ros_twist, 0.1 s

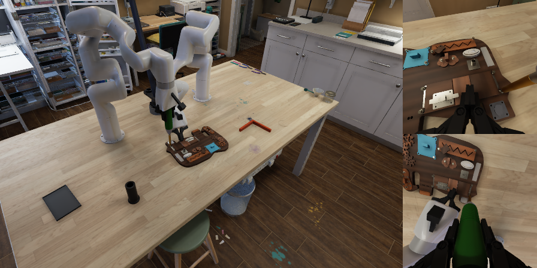R 341 -145 215, 0 -1 -100, 14 -99 1, 37. L 343 -78 46, 73 -26 -63, -33 -94 1, 0. Camera 1099 -630 826, -57 53 -63, 66 75 2

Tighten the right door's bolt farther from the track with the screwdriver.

right_twist: {linear: {x: 0.003, y: -0.004, z: -0.006}, angular: {x: 0.00, y: 0.00, z: 0.00}}
right_gripper: {position: 0.000}
left_twist: {linear: {x: 0.000, y: 0.000, z: 0.000}, angular: {x: 0.00, y: 0.00, z: 0.00}}
left_gripper: {position: 0.000}
